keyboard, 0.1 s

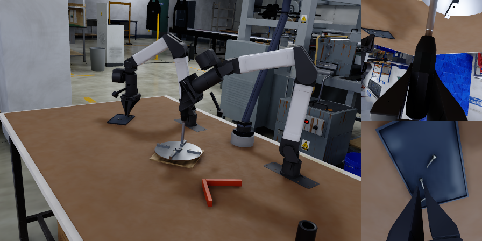R -239 501 1585, 0 100 0, -95 0 32, 9. L 31 352 1225, -75 60 27, -34 0 -94, 29. Camera 531, 2 31 95, 100 -6 0

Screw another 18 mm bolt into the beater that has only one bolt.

R> a1 w1 e1 L> x11
